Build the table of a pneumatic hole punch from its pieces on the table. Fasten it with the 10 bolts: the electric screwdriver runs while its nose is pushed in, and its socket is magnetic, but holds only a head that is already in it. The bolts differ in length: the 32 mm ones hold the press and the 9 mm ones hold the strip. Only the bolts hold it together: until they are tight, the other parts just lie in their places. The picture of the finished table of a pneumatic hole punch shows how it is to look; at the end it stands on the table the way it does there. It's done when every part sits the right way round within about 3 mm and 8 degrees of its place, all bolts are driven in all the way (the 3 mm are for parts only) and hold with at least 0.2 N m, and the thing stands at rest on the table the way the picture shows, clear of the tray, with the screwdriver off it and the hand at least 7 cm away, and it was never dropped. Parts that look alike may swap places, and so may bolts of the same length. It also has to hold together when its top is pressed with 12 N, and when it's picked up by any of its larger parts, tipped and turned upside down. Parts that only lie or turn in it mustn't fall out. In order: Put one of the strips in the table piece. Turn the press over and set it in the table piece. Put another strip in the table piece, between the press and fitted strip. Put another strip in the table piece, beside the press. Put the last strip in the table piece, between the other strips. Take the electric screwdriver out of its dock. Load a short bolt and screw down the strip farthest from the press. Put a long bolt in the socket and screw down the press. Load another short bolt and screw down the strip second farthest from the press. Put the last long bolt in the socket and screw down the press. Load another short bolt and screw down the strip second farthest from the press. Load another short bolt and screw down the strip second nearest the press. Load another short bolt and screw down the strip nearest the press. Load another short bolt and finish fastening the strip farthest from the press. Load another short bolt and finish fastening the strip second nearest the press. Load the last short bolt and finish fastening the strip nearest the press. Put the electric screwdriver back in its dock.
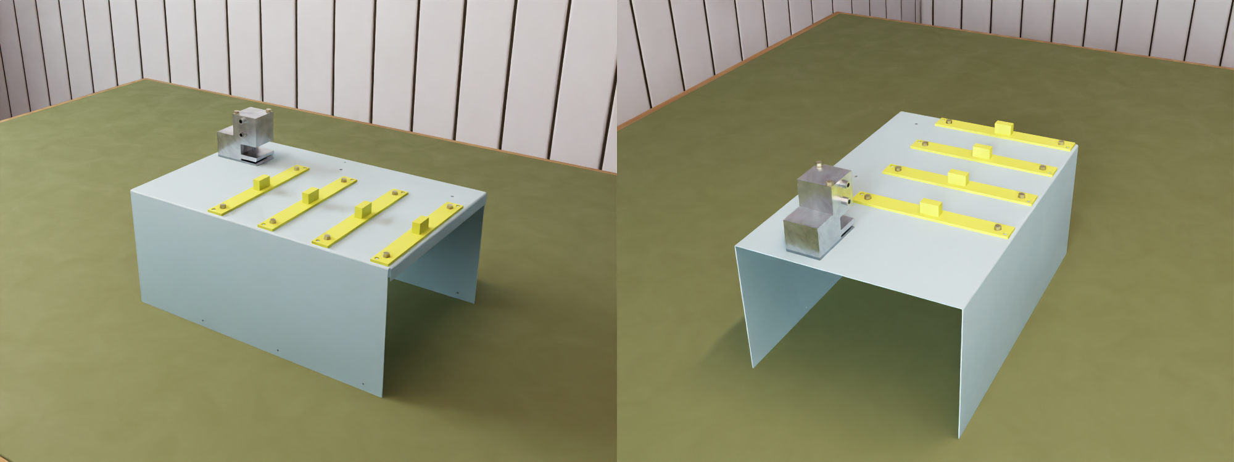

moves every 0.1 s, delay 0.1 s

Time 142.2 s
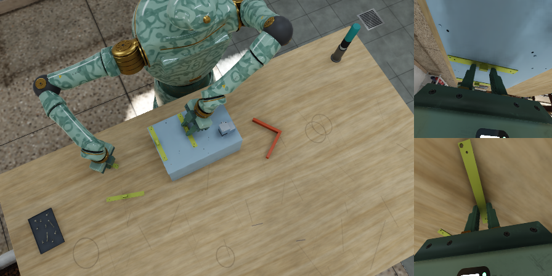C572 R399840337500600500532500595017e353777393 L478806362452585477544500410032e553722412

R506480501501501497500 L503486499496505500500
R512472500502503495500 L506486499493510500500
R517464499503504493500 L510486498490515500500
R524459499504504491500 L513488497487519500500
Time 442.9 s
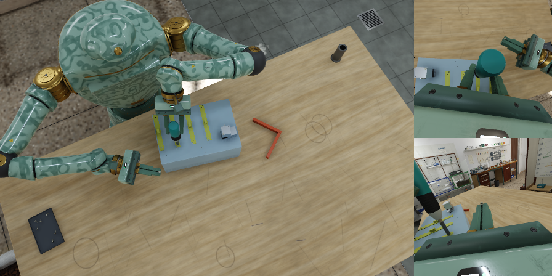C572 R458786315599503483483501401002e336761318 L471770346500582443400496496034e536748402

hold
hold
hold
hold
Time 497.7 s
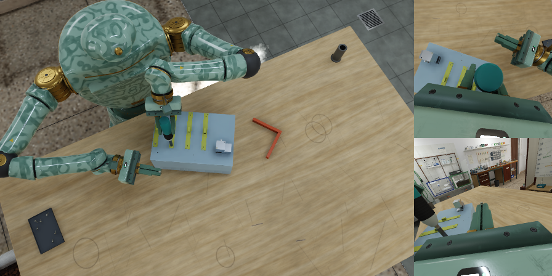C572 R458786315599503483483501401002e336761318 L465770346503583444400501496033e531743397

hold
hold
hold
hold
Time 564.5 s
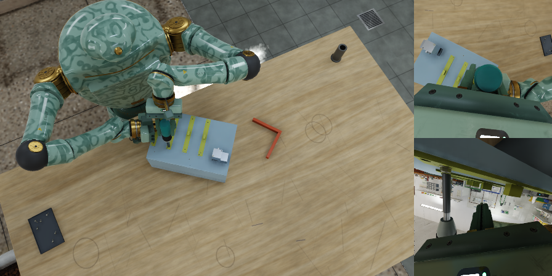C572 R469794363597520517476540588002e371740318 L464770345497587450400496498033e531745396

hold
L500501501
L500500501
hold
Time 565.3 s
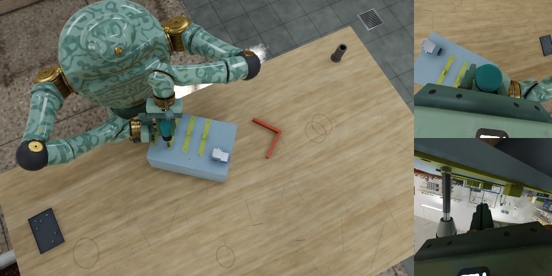C572 R469794363596520517476540588002e371740318 L464770345497586450400495498033e531745396

hold
hold
hold
hold
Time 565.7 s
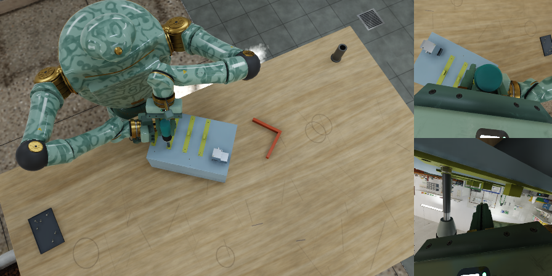C572 R469794363597520517476540588002e371740318 L464770345497586450400495498033e531745396

hold
hold
hold
hold
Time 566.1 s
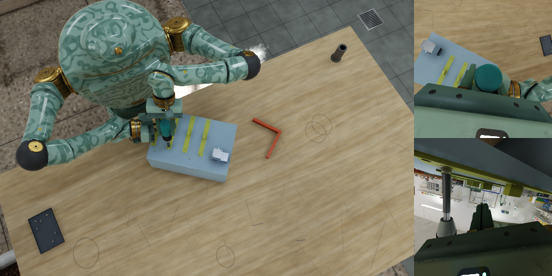C572 R469794363597520517476540588002e371740318 L464770345497586450400495498033e531745396

hold
hold
hold
L499500501
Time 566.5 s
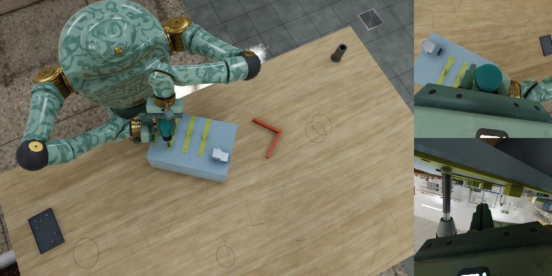C572 R469795363596520517476540588002e371740318 L464770345497586450400495498033e531745396

hold
hold
L500501501
L499500501
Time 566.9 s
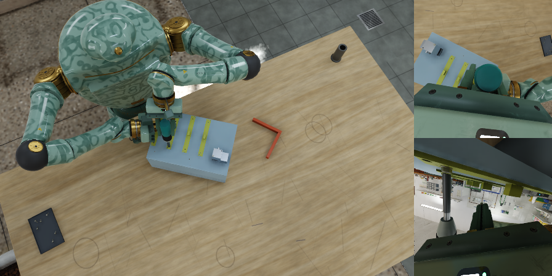C572 R469794363597520517476540588002e371740318 L464770345497586449400496498033e531745396

hold
hold
hold
hold
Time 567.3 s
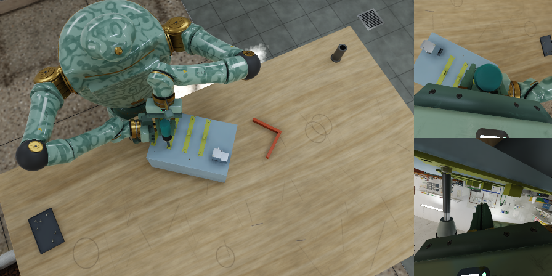C572 R469794363596520517476540588002e371740318 L464770345498586450400496498033e530744396

hold
hold
hold
hold
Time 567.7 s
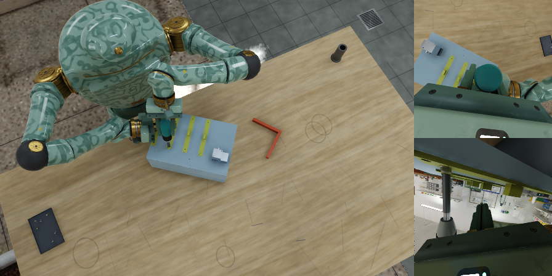C572 R469794363597520517476540588002e371740318 L464770345498586450400496498033e530744396

hold
hold
hold
hold
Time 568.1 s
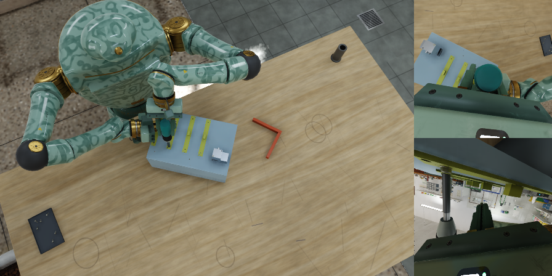C572 R469794363596520517476540588002e371740318 L464770345497586449400495498033e531745396

hold
hold
L500501500
L500500501
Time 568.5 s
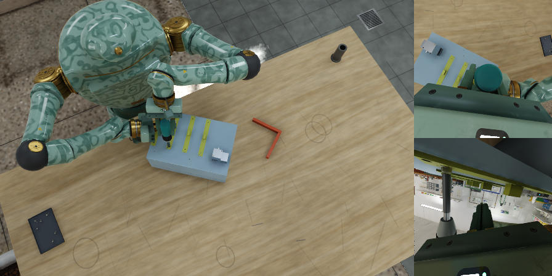C572 R469794363596520517476540588002e371740318 L464770345497586450400496498033e531744396

L500500501e500504498
hold
hold
hold
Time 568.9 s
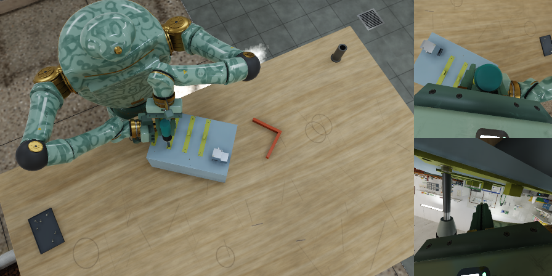C572 R469794363597520517476540588002e371740318 L464770345497586450400496498033e531745395

hold
hold
hold
hold
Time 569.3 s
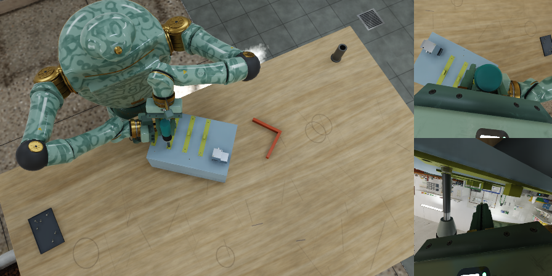C572 R469794363596520517476540588002e371740318 L464770345497586450400496498033e531745395

hold
hold
hold
hold
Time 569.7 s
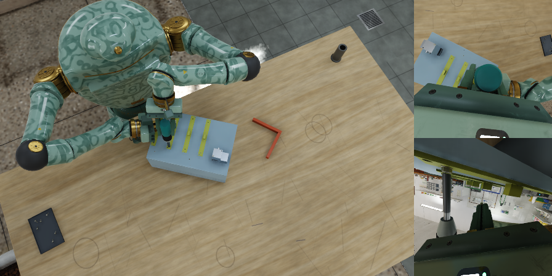C572 R469794363597520517476540588002e371740318 L464770345497586449400496498033e531745395

hold
hold
hold
L500501500
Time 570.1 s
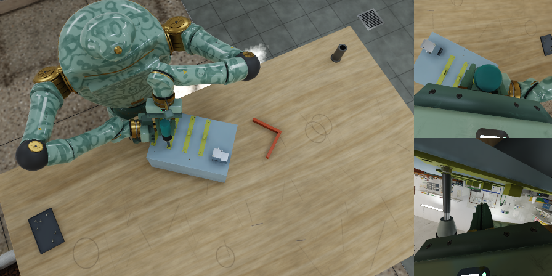C572 R469794363596520517476540588002e371740318 L464770345497586450400496498033e531745395

L499500500
hold
hold
hold
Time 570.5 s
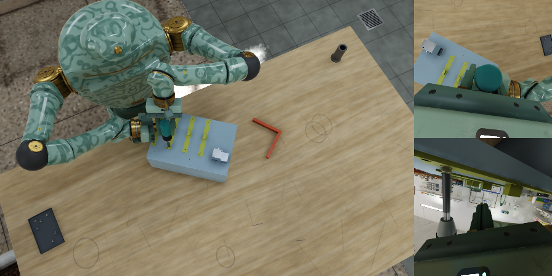C572 R469794363596520517476540588002e371740318 L464770345497586450400496498033e531745395

hold
hold
hold
hold
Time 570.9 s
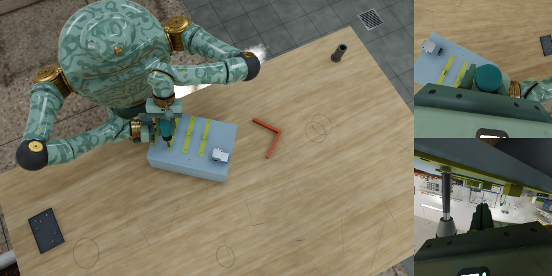C572 R469794363597520517476540588002e371740318 L464770345497586449400496498032e531745395

hold
hold
hold
hold
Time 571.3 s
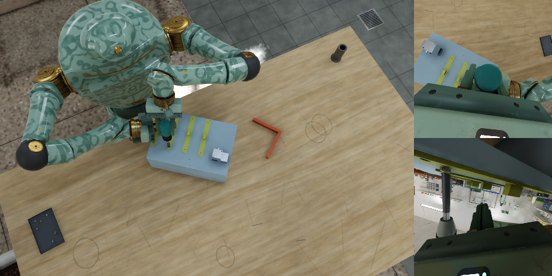C572 R469794363597520517476540588002e371740318 L464770345497586449400496498033e531745395

hold
hold
hold
hold
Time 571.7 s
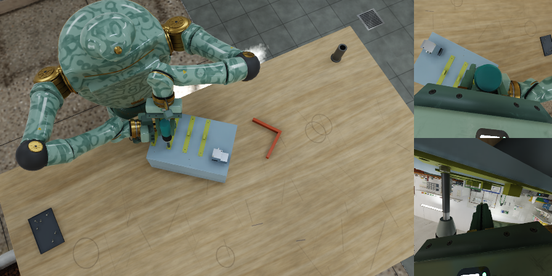C572 R469794363597520517476540588002e371740318 L464770345497586449400496498033e530745395

hold
hold
hold
hold
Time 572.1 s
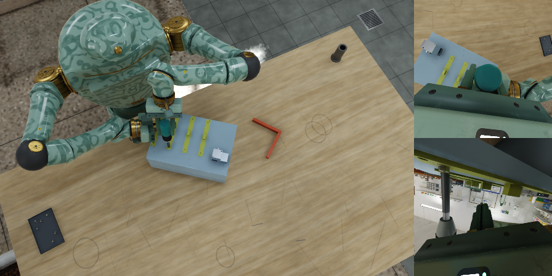C572 R469794363597520517476540588002e371740318 L464770345497586449400496498033e531746395

hold
L500502500
L500501500
hold
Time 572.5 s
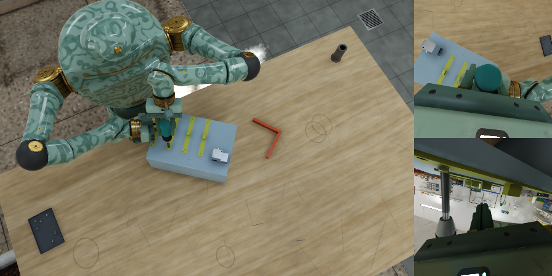C572 R469794363597520517476540588002e371740318 L464770345497586449400496498033e531746395

R498499500501500499500
R497498500502500497500 L500502500
R493497499504501494500 L500501501
R488496498507501491500
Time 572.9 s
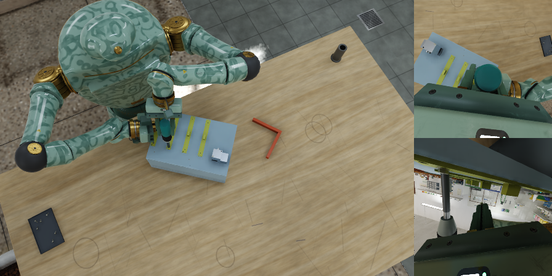C572 R468794363597517517478539589002e369742318 L464770345497586449400496498033e531745395

R484494497509501487500
R481493496511501483500 L500501500
R480493496512500483500
R481494497511500485500
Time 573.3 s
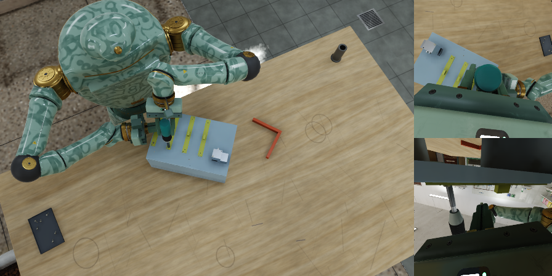C572 R461792362599495516486529595002e358758314 L464770345497586449400496498033e531746395

R485495498508500488500
R491496499505500492500
R495497497508499497500
R498498491517498502500
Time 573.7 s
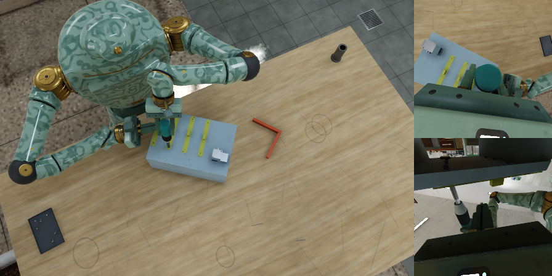C572 R455790361597479514490520598002e348772314 L464770345497586449400496498033e530745395

R500498488524497505500e495493501
R501498487527497505500
R500499487527498505500
R499499487527498505500
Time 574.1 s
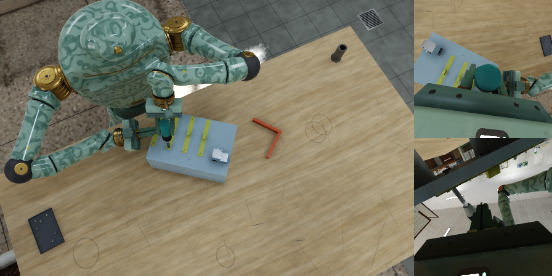C572 R455789355597480511486483598002e346771315 L464770345497586449400496498033e531745395

R499498488527497505500
R500498488527498505500e494492501
R500498488527498505500
R499499488527498504500
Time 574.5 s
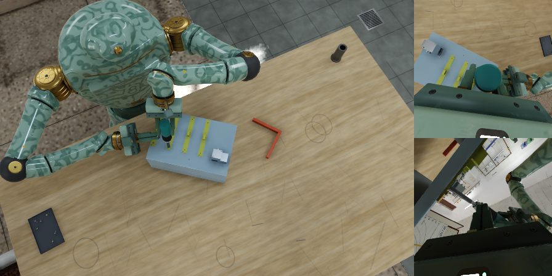C572 R455788349599485506486440579002e342768316 L464770345497586449400496498033e531745395

R499499488527499503500
R500499488527499503500
R500499487527499503500e494496502
R498498487527499503500
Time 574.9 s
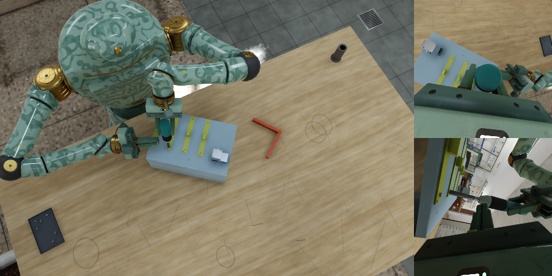C572 R455788343599487503488413548002e339767317 L464770345497586449400496498033e531745395

R498498488527500503500
R498498488527500502500
R499498488527500502500
R499499488528500502500
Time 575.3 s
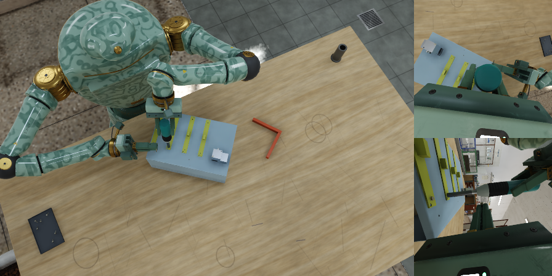C572 R454787338600491499491401509002e335767318 L464770345497586449400496498033e531745395

R499499487528500501500e494499502
R499498487527501501500
R499498487527501501500
R500498487527501500500
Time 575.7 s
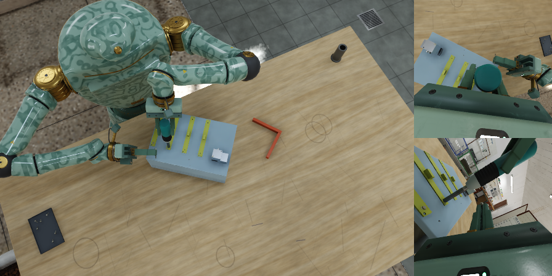C572 R454787333600494495493404473002e333767319 L464770345497586449400496498033e531745395

R500498487527501500500
R500498488528501500500
R499498488528502500500
R499498488527502500500
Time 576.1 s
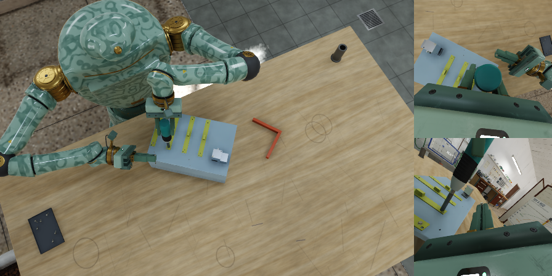C572 R453786327600497492492424436002e331768320 L464770345497586449400496498033e531745395

R499498488527502499500 L501502500
R499498488527503499500 L501501500
R498499488527503499500e497499501
R498499488527503498500
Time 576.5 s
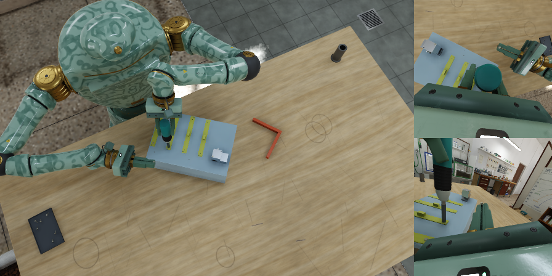C572 R453786322599500487489456411002e329769321 L464770345497586449400495498033e531745395

R501499488525503498500 L500502500
R505498489522503498500
R508499491518502499500
R511500493512501499500
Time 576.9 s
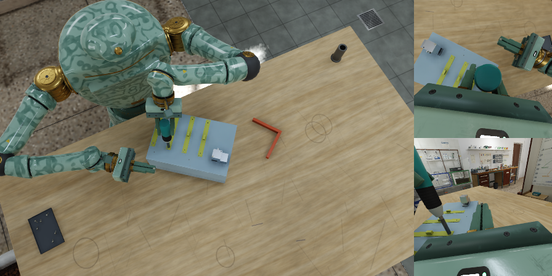C572 R454786317599503484484494402002e330769320 L464770345498586449400496498033e530745395

R512500495507501500500
R510500497
R506500499 L500501500
R503500500
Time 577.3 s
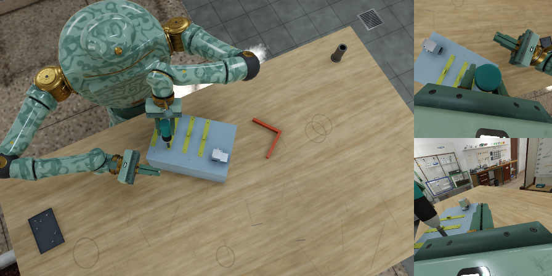C572 R458786315598504483483500401002e334768318 L464770345498586449400495497033e530745395

hold
hold
hold
hold
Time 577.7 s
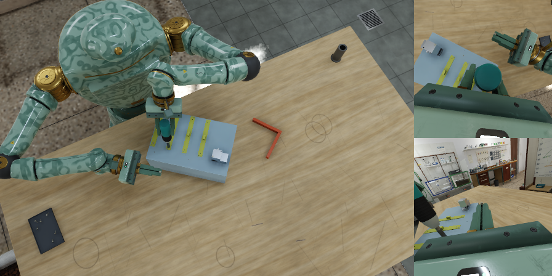C572 R459786315598504483483500401002e334768318 L464770345497586449400496498033e531746395

hold
hold
R501500500500499500500
R505503499500498502500
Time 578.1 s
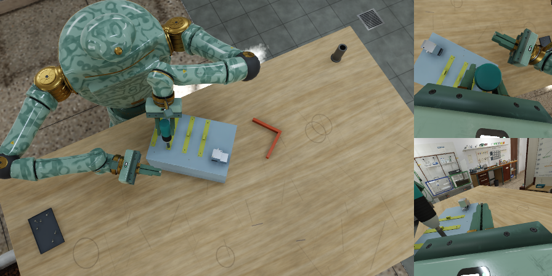C572 R459786315598504483483500401002e334768318 L464770345497586449400496498033e531745395

R511506499500497506500e513485496
R519510498499495510500e524470494
R527513497498492514500e536460494
R533517494498490518500
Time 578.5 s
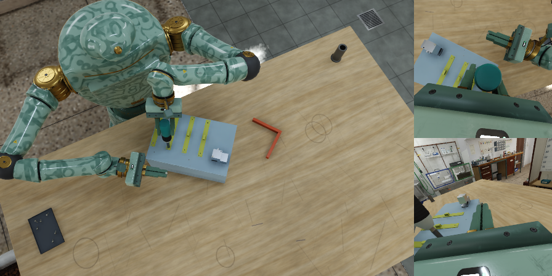C572 R467790314598517491492497400002e344759316 L464770345497586449400495498033e531745395

R536518491498488521500
R536519491498487521500
R536518492498488521500e552492500
R537519492498488521500
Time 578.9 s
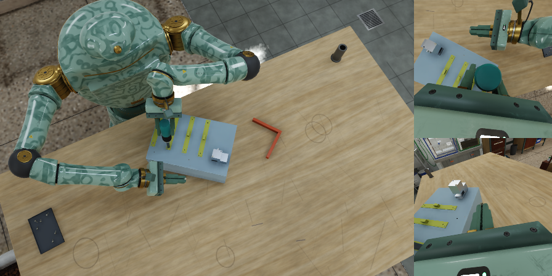C572 R481797311591542507510495401002e361750315 L464770345498586449400495497033e530745395

R536521492498488520500
R532518498499488517500e554522508
R525518503499490514500
R518517505500493510500e535517510
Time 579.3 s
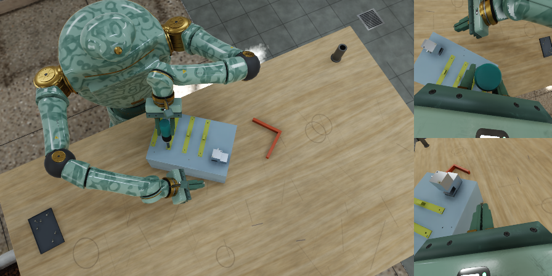C572 R496806309571567522531499405002e389758318 L464770345497586449400496498033e531745395

R512513506500496506500
R506508506e509510503
R502503505
R500501502
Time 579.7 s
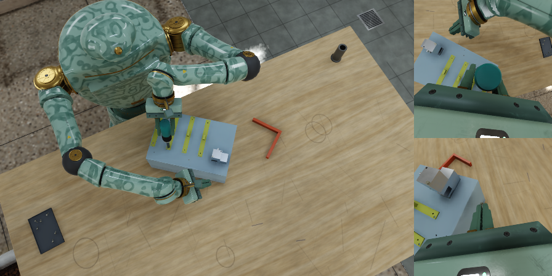C572 R500810311566571525534500406002e395762320 L464769345497586448400495498033e531745395

hold
hold
hold
hold
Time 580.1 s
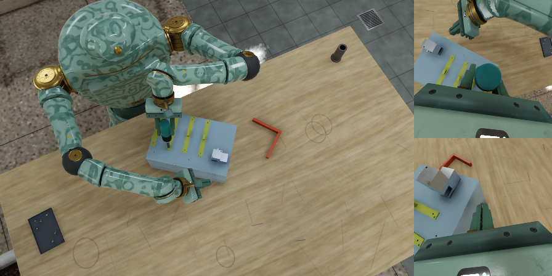C572 R500811311567570525534500406002e395763320 L464770345498586449400496497033e530745395

R500500501
hold
hold
hold
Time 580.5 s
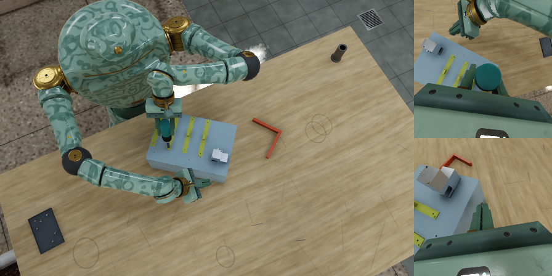C572 R500811311567570525534500406002e395762320 L464770345498586449400495497033e530745395

hold
hold
L500502501
L500501501
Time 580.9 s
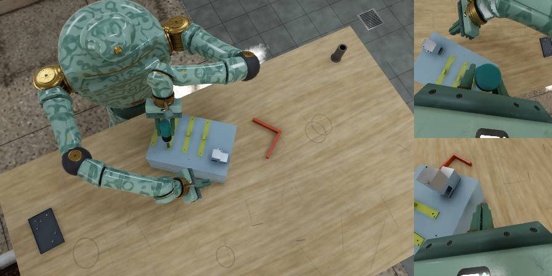C572 R500811311567570525534500406002e395762320 L464770345498586449400495497034e530745395

L500501501
hold
hold
hold
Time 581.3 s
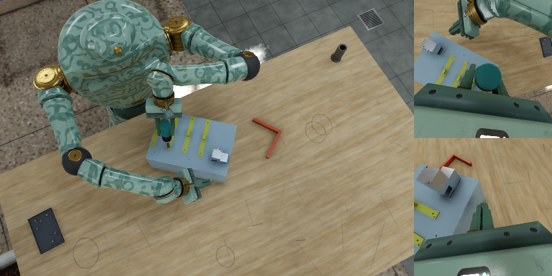C572 R500811311567570525534500406002e395762320 L464770345497586449400495497033e530745395

hold
hold
hold
hold
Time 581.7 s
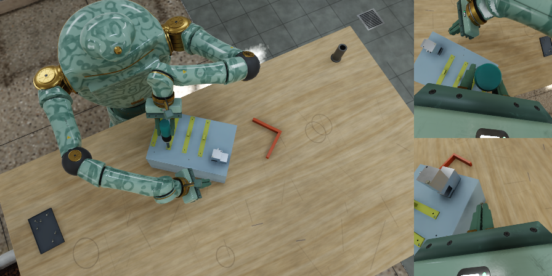C572 R500811311566570525534500406002e395762320 L464770345497586449400495498033e531745395

hold
hold
hold
hold
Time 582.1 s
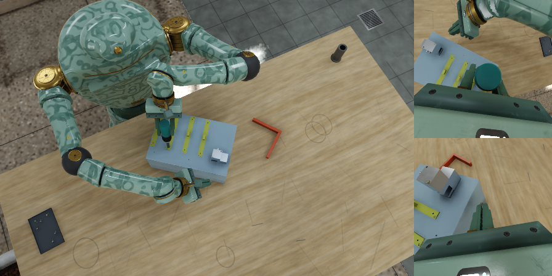C572 R500811311567570525534500406002e395762320 L464770345497586449400495498033e530745395

hold
hold
hold
hold
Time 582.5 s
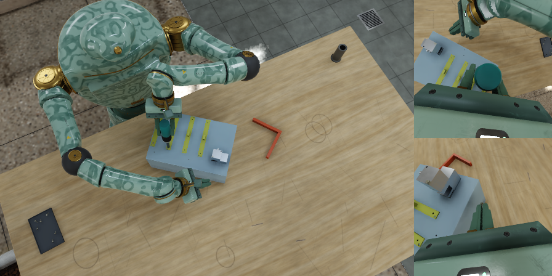C572 R500811311567570525534500406002e395762320 L464770345497586449400495497033e530745395

hold
hold
hold
hold
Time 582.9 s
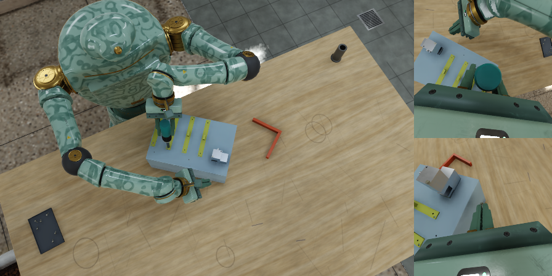C572 R500811311567570525534500406002e395762320 L464770345497586450400495497034e530745395

hold
hold
hold
hold
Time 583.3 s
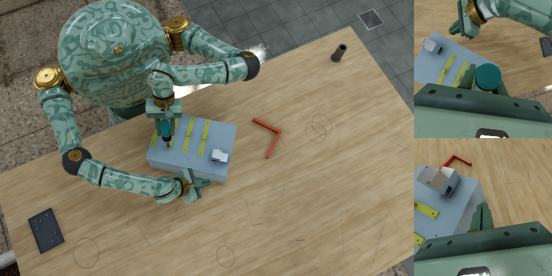C572 R500811311567570525534500406002e395762320 L464770345497586450400495497033e531745395

hold
hold
hold
hold
